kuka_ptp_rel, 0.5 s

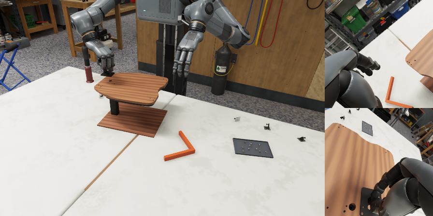R joints 47 32 -41 94 74 -73 -29, 580 -5 1003, 0 0 -100, 16 99 -1, 0, tips 16 37 123, 24 55 124, 6 44 66, -13 42 58. L joints 2 51 0 131 40 -85 31, 512 325 1066, 0 0 -100, -100 0 0, 96, tips 17 13 122, 29 -106 123, 6 -107 125, -18 -107 121. Torso joints 743. Base. Camera 1301 622 1406, -76 -37 -54, -45 89 2

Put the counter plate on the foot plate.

R: PTP_REL {A1 -3.22, A2 1.33, A3 -0.17, A4 3.74, A5 -1.72, A6 1.30, A7 2.27}
